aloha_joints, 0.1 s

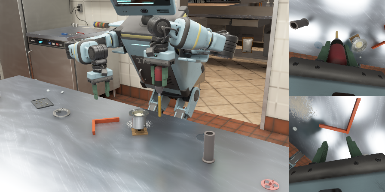R joints 116 12 -83 88 -94 96 3, 505 -2 144, 0 0 -100, 96 -28 0, 50. L joints 132 54 -82 86 96 -109 34, 544 363 283, 0 0 -100, 0 -100 0, 36. Torso joints 369. Base. Camera 1447 1003 630, -74 -58 -34, -61 79 -3
[2.302, 0.936, -1.426, 1.509, 1.680, -1.895, 0.599, 0.32, 2.021, 0.207, -1.444, 1.544, -1.643, 1.681, 0.046, 0.46, 0.369, 0.000, 0.000, 0.000]

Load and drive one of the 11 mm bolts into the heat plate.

[2.303, 0.939, -1.425, 1.508, 1.681, -1.896, 0.597, 0.23, 2.022, 0.203, -1.445, 1.542, -1.643, 1.682, 0.047, 0.46, 0.369, 0.001, -0.009, 0.000]
